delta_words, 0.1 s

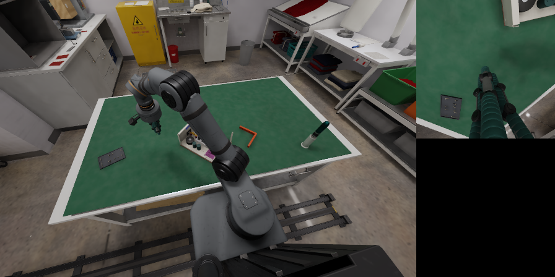R -281 599 500, -7 99 10, 100 7 -4, 8. Base. Camera 773, 0 80 60, 100 0 0

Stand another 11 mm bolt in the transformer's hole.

R down 1 close 2 B500448500
